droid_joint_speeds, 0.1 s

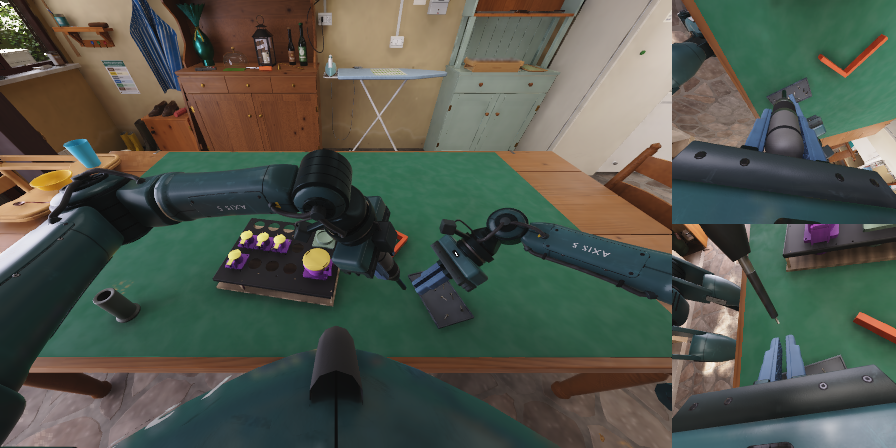R joints 60 65 -79 104 -63 63 -71, 378 -191 82, -18 66 -73, 98 14 -12, 8. L joints 81 19 -79 118 -106 74 -15, 350 -86 211, 13 -48 -87, 89 -32 32, 35. Torso joints 364. Base. Head 0 44. Camera 111 0 536, 72 0 -70, 0 -100 0

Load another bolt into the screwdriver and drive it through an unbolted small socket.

[0.18, -0.01, -0.14, 0.00, -0.32, 0.09, 1.20, 0.92, 0.20, 0.26, 0.15, -0.12, 0.46, 0.20, -0.74, 0.77, 0.000, 0.000, 0.000, 0.00, 0.00, 0.00]
